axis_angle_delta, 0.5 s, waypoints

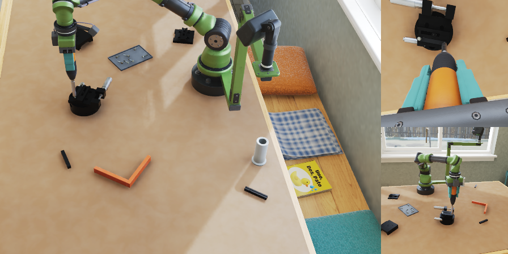R 508 118 216, 1 1 -100, 0 100 1, 36. Camera 364 1585 1354, -13 -70 -70, -99 14 4

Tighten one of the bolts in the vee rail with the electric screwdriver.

position: 0.0 0.0 -0.5; rotation: -0.55 0.83 0.08 0.4; gripper: 0.0
